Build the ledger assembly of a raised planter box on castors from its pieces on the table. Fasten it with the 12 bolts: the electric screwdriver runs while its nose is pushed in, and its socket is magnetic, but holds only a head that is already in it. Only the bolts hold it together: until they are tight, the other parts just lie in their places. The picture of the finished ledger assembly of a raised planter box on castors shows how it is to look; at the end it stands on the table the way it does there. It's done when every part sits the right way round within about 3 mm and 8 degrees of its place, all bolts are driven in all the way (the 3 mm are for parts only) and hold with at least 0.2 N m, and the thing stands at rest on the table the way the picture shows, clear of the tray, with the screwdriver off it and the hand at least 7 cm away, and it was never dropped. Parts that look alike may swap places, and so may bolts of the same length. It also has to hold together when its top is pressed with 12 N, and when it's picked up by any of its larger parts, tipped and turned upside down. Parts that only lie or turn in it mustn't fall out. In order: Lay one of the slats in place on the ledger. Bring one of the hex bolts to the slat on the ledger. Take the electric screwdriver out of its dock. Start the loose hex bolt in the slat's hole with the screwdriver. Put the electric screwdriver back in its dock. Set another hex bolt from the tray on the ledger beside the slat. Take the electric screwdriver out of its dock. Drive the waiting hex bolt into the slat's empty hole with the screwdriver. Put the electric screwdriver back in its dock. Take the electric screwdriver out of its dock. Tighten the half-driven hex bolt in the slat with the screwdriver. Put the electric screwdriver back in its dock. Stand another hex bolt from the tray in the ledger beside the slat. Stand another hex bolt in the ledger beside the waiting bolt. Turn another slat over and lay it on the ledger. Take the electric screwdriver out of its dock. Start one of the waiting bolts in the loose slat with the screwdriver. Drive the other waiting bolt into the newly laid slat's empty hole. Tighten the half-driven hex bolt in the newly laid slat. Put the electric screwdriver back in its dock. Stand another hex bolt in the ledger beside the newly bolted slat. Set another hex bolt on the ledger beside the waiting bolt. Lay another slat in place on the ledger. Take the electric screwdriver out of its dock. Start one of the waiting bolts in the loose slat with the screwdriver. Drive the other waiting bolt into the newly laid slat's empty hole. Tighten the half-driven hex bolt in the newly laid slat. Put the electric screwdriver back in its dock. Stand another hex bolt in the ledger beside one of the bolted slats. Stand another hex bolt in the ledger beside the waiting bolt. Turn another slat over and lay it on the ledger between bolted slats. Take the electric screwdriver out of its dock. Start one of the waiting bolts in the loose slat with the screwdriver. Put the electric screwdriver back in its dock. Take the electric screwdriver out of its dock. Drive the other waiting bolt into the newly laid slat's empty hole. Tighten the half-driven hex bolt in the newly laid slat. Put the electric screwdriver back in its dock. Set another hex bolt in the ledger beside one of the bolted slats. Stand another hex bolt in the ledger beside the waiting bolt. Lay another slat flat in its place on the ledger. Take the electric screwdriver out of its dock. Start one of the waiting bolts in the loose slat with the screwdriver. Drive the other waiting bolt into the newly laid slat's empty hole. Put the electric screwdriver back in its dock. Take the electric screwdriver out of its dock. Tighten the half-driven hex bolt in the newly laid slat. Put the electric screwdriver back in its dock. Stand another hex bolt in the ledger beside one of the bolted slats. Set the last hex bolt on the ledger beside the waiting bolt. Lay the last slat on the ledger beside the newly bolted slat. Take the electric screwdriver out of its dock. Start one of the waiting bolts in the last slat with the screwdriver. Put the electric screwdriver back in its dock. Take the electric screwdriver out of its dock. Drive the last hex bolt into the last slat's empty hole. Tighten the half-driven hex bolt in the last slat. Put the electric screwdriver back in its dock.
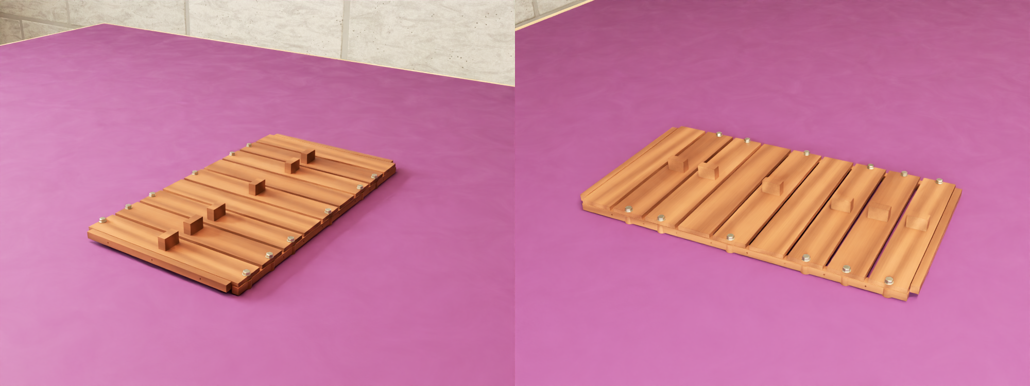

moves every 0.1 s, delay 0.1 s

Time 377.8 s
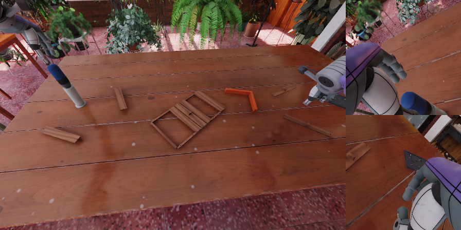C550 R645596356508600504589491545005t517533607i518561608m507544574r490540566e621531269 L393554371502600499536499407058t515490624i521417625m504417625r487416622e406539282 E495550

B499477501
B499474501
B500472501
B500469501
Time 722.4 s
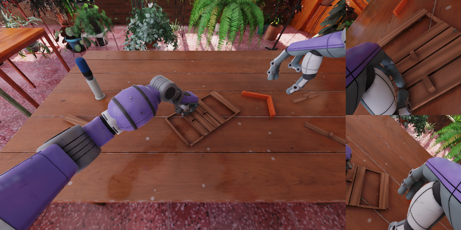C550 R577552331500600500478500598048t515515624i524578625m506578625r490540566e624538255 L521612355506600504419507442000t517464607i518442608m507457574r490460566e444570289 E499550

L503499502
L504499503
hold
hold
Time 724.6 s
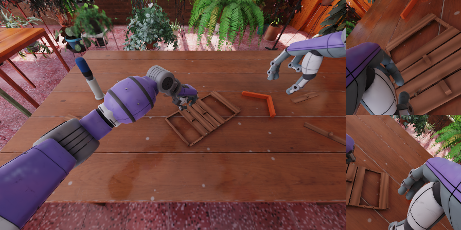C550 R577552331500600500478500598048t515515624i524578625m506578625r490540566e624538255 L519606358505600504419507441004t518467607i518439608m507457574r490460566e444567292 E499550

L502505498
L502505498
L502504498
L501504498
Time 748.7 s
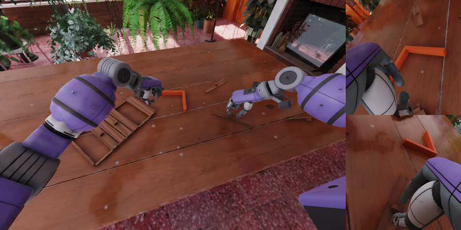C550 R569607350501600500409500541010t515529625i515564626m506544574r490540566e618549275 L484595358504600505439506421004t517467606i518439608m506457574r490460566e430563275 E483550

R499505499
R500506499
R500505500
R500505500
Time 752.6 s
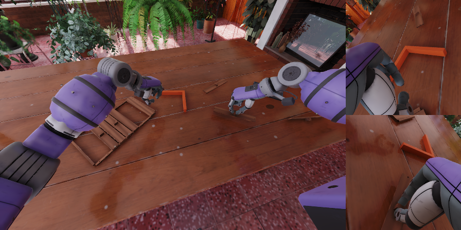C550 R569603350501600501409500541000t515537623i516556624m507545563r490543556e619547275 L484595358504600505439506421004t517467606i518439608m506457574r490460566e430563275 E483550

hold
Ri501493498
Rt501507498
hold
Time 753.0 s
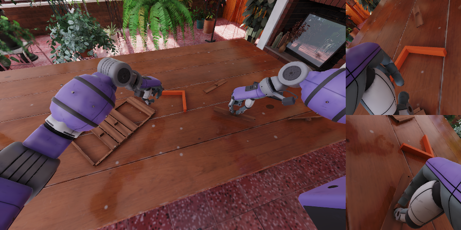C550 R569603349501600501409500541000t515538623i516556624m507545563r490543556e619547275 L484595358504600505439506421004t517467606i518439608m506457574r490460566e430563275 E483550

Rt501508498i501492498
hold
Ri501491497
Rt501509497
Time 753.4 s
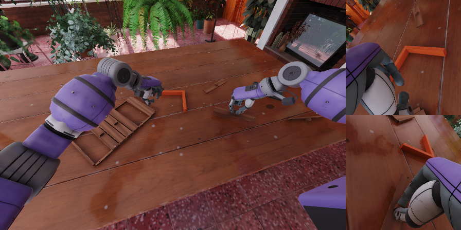C550 R569603349501600501409500541000t515538623i516556625m507545562r490543556e619547275 L484595358504600505439506421004t517467606i518439608m506457574r490460566e430563275 E483550

R498496500i502490496 L500495500
R495489499 L500486500
R485487497500501500500 L500475499
R469490493500503500500i501491497 L500466499
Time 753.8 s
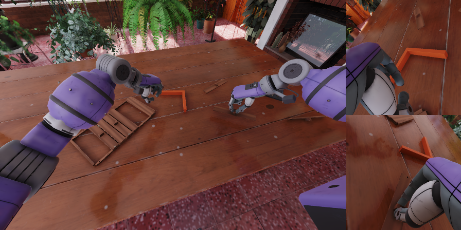C550 R567600349501600501409501541000t515538624i517556624m507545562r490543556e619546275 L484592358504600505439506421004t517467606i518439608m506457574r490460566e429563275 E483550

R458494490500504500500 L500460500
R455496489500503500500 L499457501
R454496490500503501500 L499457500
R454496491500504501500 L499456500
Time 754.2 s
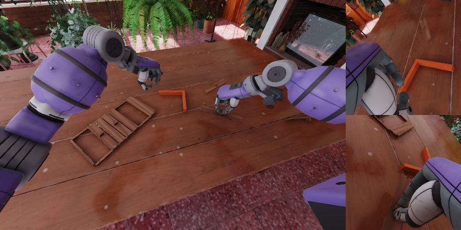C550 R549597345501600500411501545000t515538623i516556625m507545562r490543556e617549277 L484574358504600505439507421004t517467606i518439608m506457574r490460566e428556279 E483550

R455496491500504500500 L500458500
R454496490500503500500 L500458500
R453496490500503501500 L500464500
R454497490500504501500 L500475499
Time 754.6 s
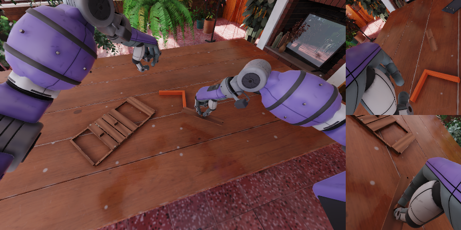C550 R530596341501600500413501550000t515538623i516556625m507545562r490543556e609558283 L484556358504600505439507421004t517467606i518439608m506457574r490460566e429546283 E483550

R453497490500504500500 L499485499
R452496490500503500500
R451495490500503500500
R451495489500504500500 L500500500
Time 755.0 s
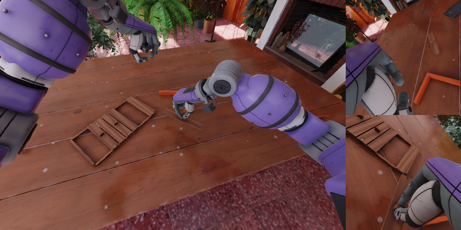C550 R509594337500600500416500555000t515538623i516556625m507545562r490543556e595567291 L484550357504600505439506421004t517467606i518439608m506457574r490460566e430541284 E483550

R453495490501504500500
R456496491501503501500
R461497492500503501500
R471498493500502500500
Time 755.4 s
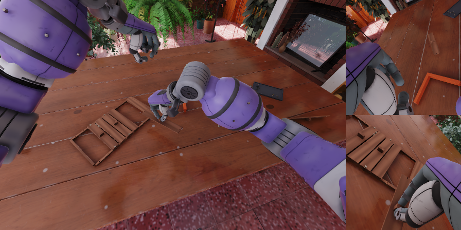C550 R490593332500600500419500559000t515538623i516556625m507545562r490543556e577573297 L484550357504600505439506421004t517467606i518439608m506457574r490460566e430541284 E483550

R481499496
hold
hold
hold
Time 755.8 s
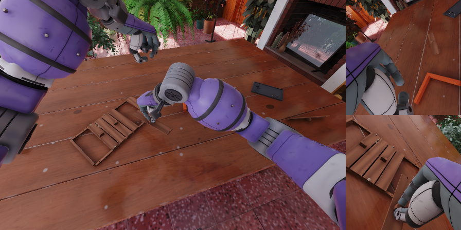C550 R483592331500600500420500560000t515538623i516556625m507545562r490543556e569574299 L484550357504600505439506421004t517467606i518439608m506457574r490460566e430541284 E483550

hold
hold
B500503500
Ri502490496 B500508500
L499500500 B500513500
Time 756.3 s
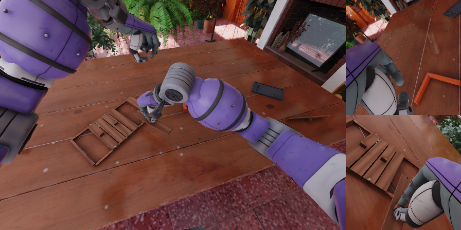C550 R483592331500600500420500560000t515538623i516556625m507545562r490543556e569574299 L483550357504600505439506421004t517467606i518439608m506457574r490460566e429541284 E483550

B500518500
B500522500
B500527501
B500530501
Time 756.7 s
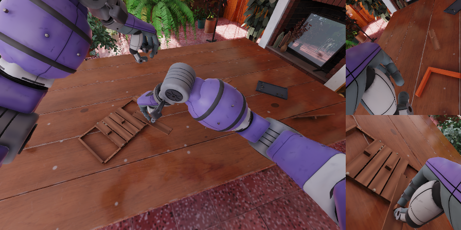C550 R483592331500600500420500560000t515538623i517556625m507545562r490543556e569574299 L483550357504600505439506421004t517467606i518439608m506457574r490460566e429541284 E483550

B500532500
B500534500
Rt502509498 B500536501
B500537501
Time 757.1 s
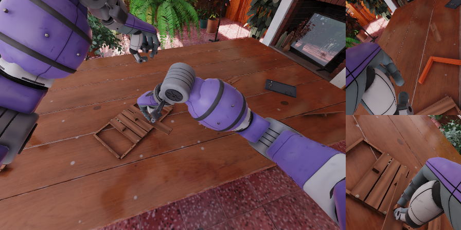C550 R483592331500600500420500560000t515538624i517556625m507545562r490543556e571574300 L484550357504600505439506421004t517467606i518439608m506457574r490460566e431541285 E483550

Rt502509497i501491497 B500538500
B501537500
B501536501
R500500500 B500535501
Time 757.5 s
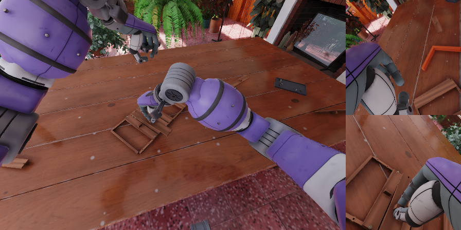C550 R483592331500600500420500560000t516538624i516556625m507545562r490543556e569574299 L484550357504600505439507421004t517467606i518439608m506457574r490460566e430541285 E483550

B500533500
B500529500
B500526500
B500522500
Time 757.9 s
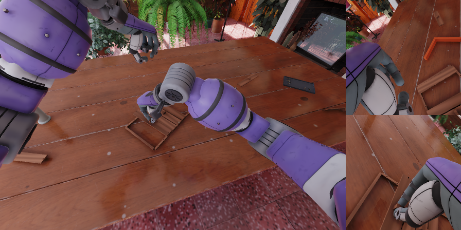C550 R483592331500600500420500560000t516538624i516556625m507545562r490543556e569574299 L484550357504600505439507421004t517467606i518439608m506457574r490460566e430541285 E483550

B500517500
B500513501
B500508501
hold
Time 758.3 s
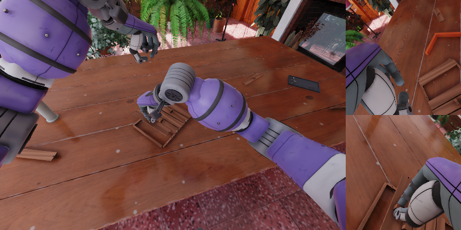C550 R483592331500600500420500560000t516538624i516556625m507545562r490543556e570574299 L484550357504600505439507421004t517467606i518439608m506457574r490460566e430541285 E483550

hold
Rt501509497
hold
Ri502490496
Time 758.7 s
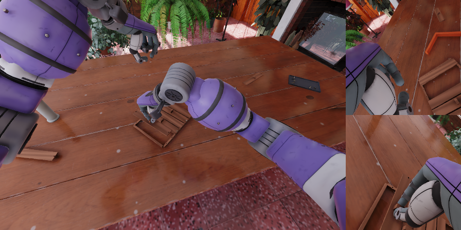C550 R483592331500600500420500560000t516538624i516556625m507545562r490543556e569574299 L484550357504600505439506421004t517467606i518439608m506457574r490460566e429541284 E483550

hold
hold
hold
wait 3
R500498500t501507498i501492497
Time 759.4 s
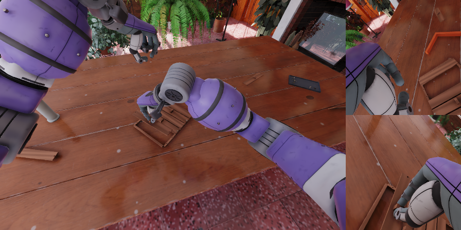C550 R483592331500600500420500560000t516538624i517556625m507545562r490543556e569574299 L484550357504600505439507421004t517467606i518439608m506457574r490460566e430541284 E483550

R500495500t501506498i501493498
R498501499t501505498i501494498
R495518497m500500501
R494530497500501500500t501505499i500495498
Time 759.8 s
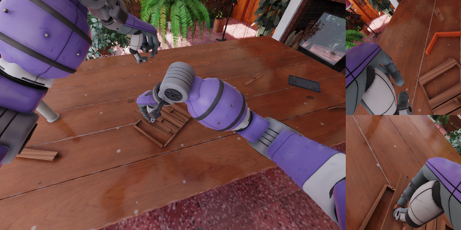C550 R483592331500600500420500560000t516537624i517556625m507545562r490543556e569574299 L484550357504600505439507421004t517467606i518439608m506457574r490460566e430541284 E483550

R496528498t501505499m500500502r500500501
R498518499i500496499
R499508499
Rt501504499m500499501r500500501
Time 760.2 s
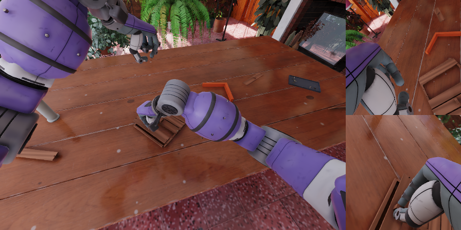C550 R481603330500600500421500561000t516537624i516556625m507545564r490543557e569578296 L484550357504600505439506421004t517467606i518439608m506457574r490460566e430541284 E483550

Ri501495498
Rt500504499
Rm500500501r500499501
hold
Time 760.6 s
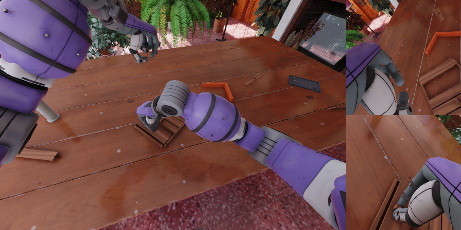C550 R481603330500600500421500561000t516537624i516556625m507544565r490543558e569578295 L484550357504600505439507421004t517467606i518439608m506457574r490460566e430541284 E483550

R501501500501499500500
R503503500502498501500
R503505500502498502500
R501505500
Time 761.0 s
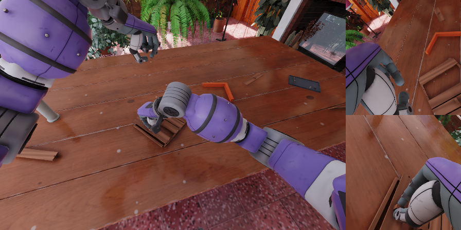C550 R482604330499600502419498559000t516537624i516556625m507544566r490542558e570579295 L484550357504600505439507421004t517467606i518439608m506457574r490460566e430541284 E483550

R500506500
R500507500
R501505500
R501502500
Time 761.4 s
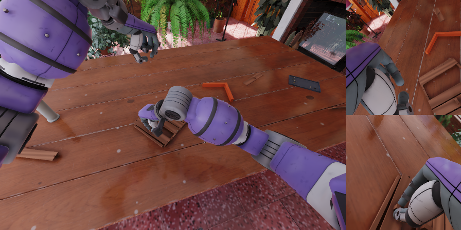C550 R482606330498600503419497559000t516537624i516556625m507544566r490542558e571580293 L484550357504600505439507421004t517467606i518439608m506457574r490460566e430541284 E483550

hold
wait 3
R499500500500501499500i500496499
R499499499500502499500
R499499499500502499500
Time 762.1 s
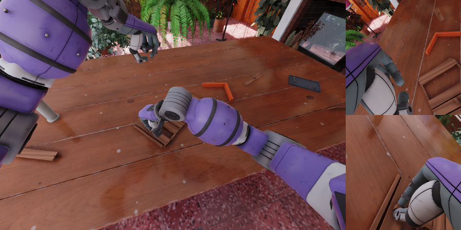C550 R482606330499600503420498560000t516537624i516556625m507544566r490542558e571580293 L484550357504600505439506421004t517467606i518439608m506457574r490460566e430541284 E483550

hold
R500502500
R500503500
R500503500
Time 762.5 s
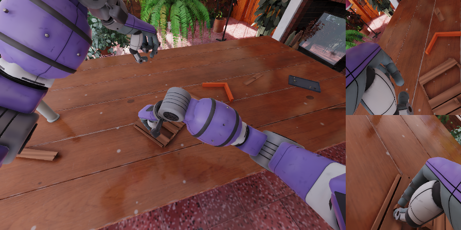C550 R481606329500600503421498561000t516537624i516556625m507544566r490542558e570580293 L484550357504600505439507421004t517467606i518439608m506457574r490460566e430541284 E483550

R500503500t500504499
Rt500501500i500499500
Rt500499500i500501500
Rt500499500i500501500
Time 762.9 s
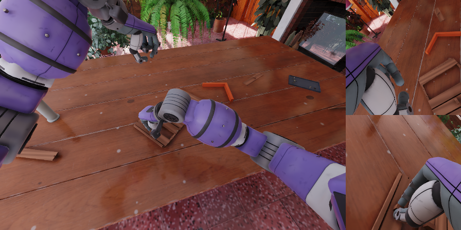C550 R482608329500600503421498561000t515537624i516557625m507544566r490542558e570580293 L484550357504600505439507421004t517467606i518439608m506457574r490460566e430541284 E483550

Rt500498500i500502500
Rt500498500
hold
Rt500498500i499502500m500500502r500499503
Rt500498500i499503500m500501504r500499505
R500499500t500497500i499504500r500499506
R500498500m500500502
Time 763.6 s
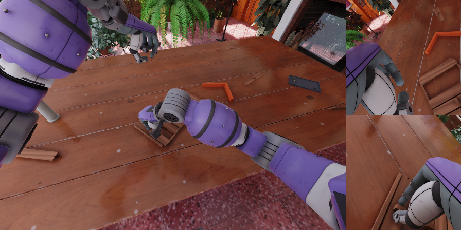C550 R482608329500600503421498561003t515533624i516559625m507544567r490541560e570580293 L484550357504600505439507421004t517467606i518439608m506457574r490460566e430541284 E483550

R500491500t500498500i500502500m499500502r500500503
R500483501t500498500i500502500m499500502
R499480500m500500502
R499481499m500500502
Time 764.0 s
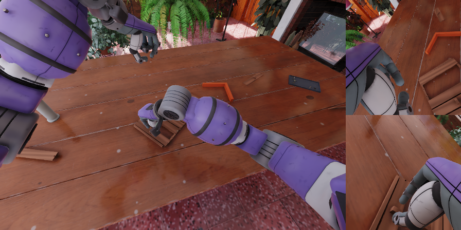C550 R482604330500600503421498561009t515530624i515563625m506545571r490540566e570579294 L484550357504600505439507421004t517467606i518439608m506457574r490460566e430541284 E483550

R499489499
R500496500m500499501
Rm500499501
R500500500
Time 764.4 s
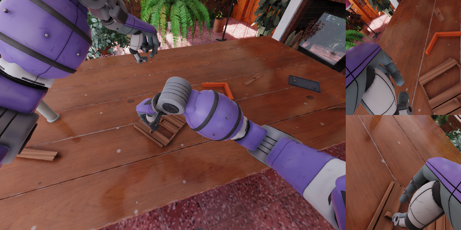C550 R481599329500600503421498561010t515530624i515564625m506545573r490540566e569578296 L484550357504600505439507421004t517467606i518439608m506457574r490460566e430541284 E483550

hold
Rm500500501
hold
Lt500502503i499497504m500500502
Lt501510511i498487513m500499514r500501508
Lt501527518i499471517m498483537r499495532
Lt500534515i500463511m497452547r497464553
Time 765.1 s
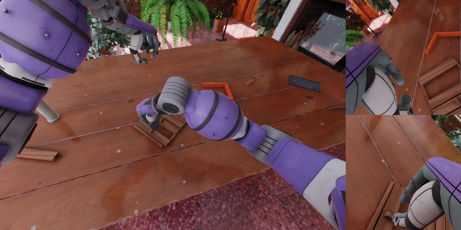C550 R481599329500600503421498561010t515529624i515564625m506544574r490540566e569578296 L484550357504600505439506421009t517470610i517434614m506457578r490460568e430541284 E483550

Lt500532506i504473503m498441534r498436544
Lt497519499i505488499m500461513r499441521
Lt497510498i504495499m501479501r500471502
Lm500491500r500488498
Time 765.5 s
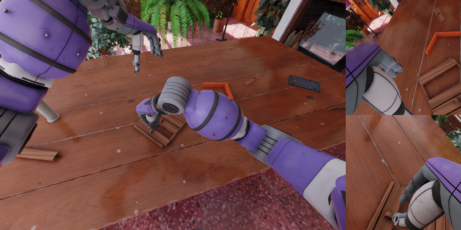C550 R481599329500600503421498561010t515529624i515564625m506544574r490540566e569578296 L484550357504600505439506421094t517509624i520399626m504401626r488400623e430541284 E483550

Lr500495499
E508500
Lm500500499 E529500
E554500
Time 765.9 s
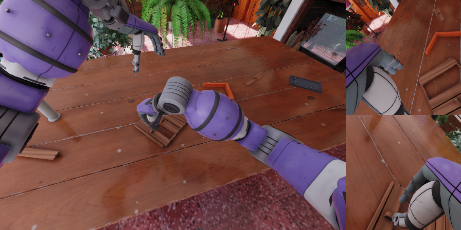C550 R483599330500600503422498562010t515529624i515564625m506544574r490540566e570578295 L486550358504600505438507422096t515512623i521394624m504394626r488394621e430541286 E484550

E567500
E557500
hold
hold
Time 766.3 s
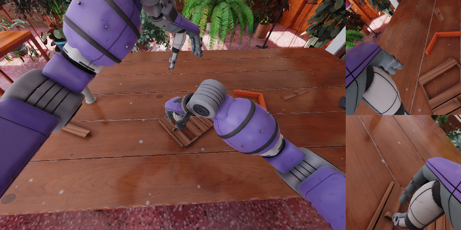C550 R504599332500600503437498578010t515529624i515564625m506544574r490540566e581578279 L513550359505600504422507438096t515512623i521394624m504394625r488393621e444541301 E497550

hold
hold
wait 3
Lt500497501i500503501m500503500r500502500
L493500502500498500500r500503500
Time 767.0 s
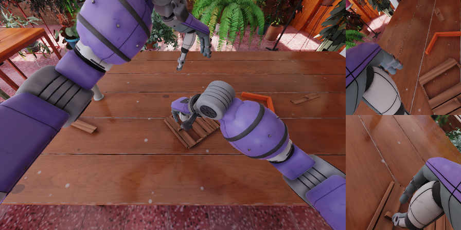C550 R510599332500600503442498581010t515529624i515564625m506544574r490540566e584578274 L520550358505600504419507442096t515512623i521394624m504394625r488394621e447541304 E500550

L482501504500495500500t500496501i500504501m500501500r500501500
L469502507499491500500t500493501i500507501m500505501r500505500
L460501509499488500500i500507500m500506500r500506500
L455501511499486500500t500490500i500510500m500511500r500511500
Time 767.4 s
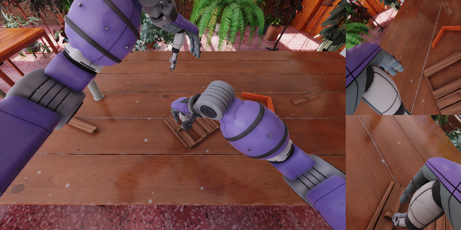C550 R510599332500600503442498581010t515529624i515564625m506544574r490540566e584578274 L513551359505600504423506436094t515507624i521400626m504397625r488397621e442542303 E500550

L455501510499485501500i500506500m500506500r500506500
L452501511499485501500t500489501i500505501r500506500
L452501512499485500500t501473499i499515500m500508500r500507500
L453502512499485500500t503459493i499524498m500513499
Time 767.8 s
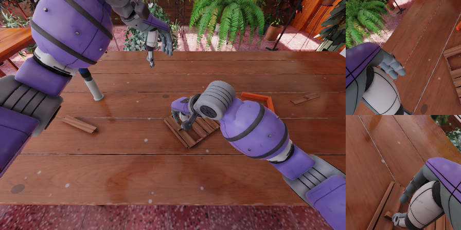C550 R510599332500600503442498581010t515529624i515564625m506544574r490540566e584578274 L490551365504600503441505419071t515494625i521410626m504406625r488407621e431544300 E500550

L453502512499485501500t503461490i499523497m500514499r500506500
L452502512500485501500t499516500i501494499m500503500r500505500
L452503512500485501500i501486501
L452503511499485501500
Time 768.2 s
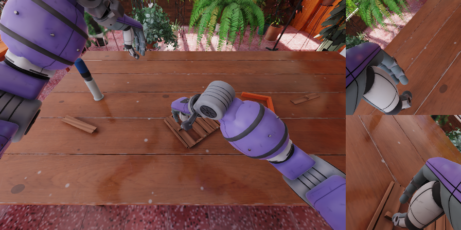C550 R510599332500600503442498581010t515529624i515564625m506544574r490540566e584578274 L470552370503600503460504408033t516470622i521425625m504418625r488415621e422544296 E500550

L452502511499485500500e482494492
L453502511499485500500
L453502510499485501500
L454502510500485501500
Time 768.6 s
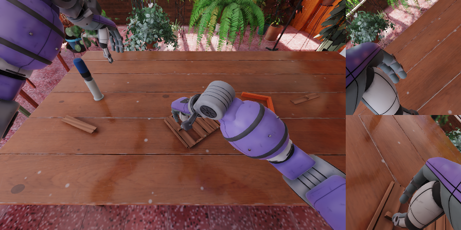C550 R510599332500600503442498581010t515529624i515564625m506544574r490540566e584578274 L452553374502600502479503402058t515490624i521417625m504417625r488416621e414542292 E500550

L452501511500485501500
L453501512499486501500
L452502512499485501500
L453502512500485501500
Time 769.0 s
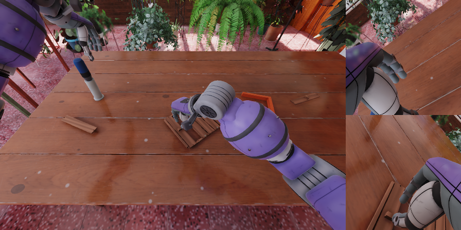C550 R510599332500600503442498581010t515529624i515564625m506544574r490540566e584578274 L429554379501600501504501400058t515490624i521417625m504416625r488416621e411540290 E500550

L456502510500486501500
L463501508500488500500
L471501506500491500500
L482500504500495501500
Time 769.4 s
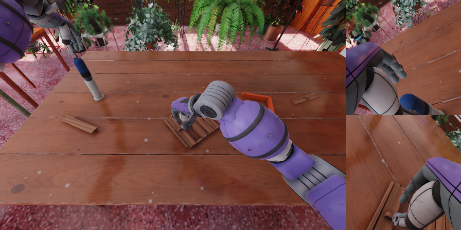C550 R510599332500600503442498581010t515529624i515564625m506544574r490540566e584578274 L411555383501600500523500403058t515490624i521417625m504416625r488416621e410537291 E500550

L493500502500498501500
hold
hold
hold
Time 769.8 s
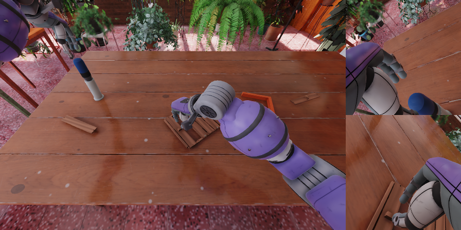C550 R510599332500600503442498581010t515529624i515564625m506544574r490540566e584578274 L408555383500600500526500403058t515490624i521417625m504416625r488416621e410535291 E500550

hold
Rt501504498i500498500
Rt504514485i500493501
Rt506517468i501486500
Rt505511461i502487499
Rt502501473
